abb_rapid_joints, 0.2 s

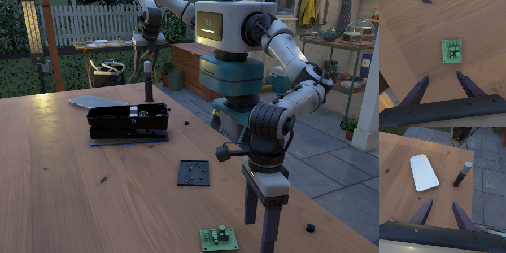R joints 126 32 -119 129 -75 95 -9, 331 -247 981, 4 -50 -87, -100 -7 0, 64. L joints 27 66 -10 55 62 -92 -44, 383 681 807, 0 0 -100, -27 -96 0, 90. Torso joints 346. Base. Camera 747 1113 1282, -39 -84 -38, -90 43 0
T_ROB_R: MoveAbsJ [125.9,32.2,-119.4,128.7,-75.0,95.4,-8.8], vmax, fine, tool0;
T_ROB_R: g_MoveTo 63.7;
T_ROB_L: MoveAbsJ [27.0,66.0,-10.1,54.6,61.6,-92.1,-43.9], vmax, fine, tool0;
T_ROB_L: g_MoveTo 90.0;
Set_torso [345.6];
Set_base [0.0,0.0,0.0];

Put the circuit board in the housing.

T_ROB_L: MoveAbsJ [30.0,63.8,-12.3,57.3,59.6,-94.0,-41.8], vmax, fine, tool0;
